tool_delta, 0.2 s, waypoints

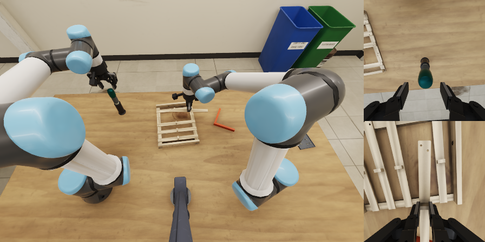R 42 758 577, 0 100 -1, 2 1 100, 17. L -399 603 605, 0 100 0, -100 0 5, 62. Camera 850, 0 85 53, 100 0 0

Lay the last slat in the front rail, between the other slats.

R539493498500500493483 L500500500500500500500
